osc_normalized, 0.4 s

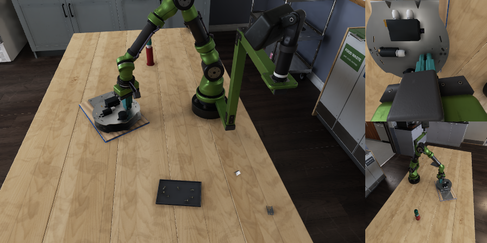R 375 25 72, 11 -14 -98, -78 -63 0, 6. Camera 250 957 765, -9 -75 -65, -99 13 0

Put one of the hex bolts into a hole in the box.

[0.000, 0.000, -0.017, 0.000, 0.000, 0.000, 0.55]
